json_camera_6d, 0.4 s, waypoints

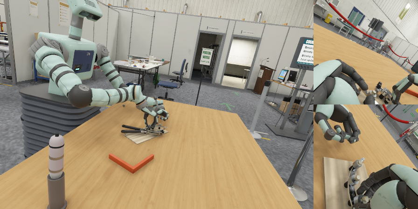R -40 115 982, -14 94 30, 99 14 1, 13, tips 12 27 105, 20 52 105, 5 53 105. L 14 83 1058, -47 38 -80, -88 -26 39, 5, tips 15 -27 91, 15 -52 92, 6 -36 62. Base. Camera 449, 14 -94 -30
{"right": {"position": [-0.040, 0.115, 0.982], "rotation": [0.029, -0.298, 0.954, 0.990, 0.139, 0.013], "gripper": 0.013, "thumb": [0.012, 0.027, 0.105], "index": [0.020, 0.052, 0.105], "middle": [0.005, 0.053, 0.105]}, "left": {"position": [0.014, 0.083, 1.058], "rotation": [0.059, -0.889, -0.453, -0.882, -0.259, 0.393], "gripper": 0.005, "thumb": [0.015, -0.027, 0.091], "index": [0.015, -0.052, 0.092], "middle": [0.006, -0.036, 0.062]}, "base": [0.000, 0.000, 0.000]}

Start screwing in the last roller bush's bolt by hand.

{"right": {"position": [-0.040, 0.114, 0.983], "rotation": [0.031, -0.296, 0.955, 0.990, 0.139, 0.011], "gripper": 0.012, "thumb": [0.012, 0.028, 0.105], "index": [0.020, 0.051, 0.105], "middle": [0.005, 0.053, 0.105]}, "left": {"position": [0.014, 0.083, 1.058], "rotation": [0.059, -0.889, -0.453, -0.882, -0.259, 0.393], "gripper": 0.005, "thumb": [0.015, -0.027, 0.091], "index": [0.015, -0.052, 0.092], "middle": [0.006, -0.036, 0.062]}, "base": [0.000, 0.000, 0.000]}
